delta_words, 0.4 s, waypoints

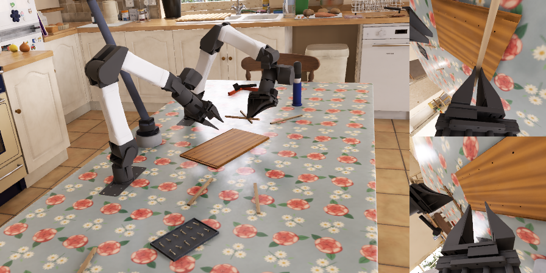R 12 531 1401, 57 75 34, -61 66 -44, 30. L 132 548 1511, -32 79 -53, 55 61 57, 8. Camera 1389, -3 38 92, 100 7 0

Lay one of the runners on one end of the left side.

R right 8 down 2 away 14 tipnear 1 ccw 5 tipright 3 L left 40 down 7 near 76 tipnear 4 cw 9 tipleft 5 close 3
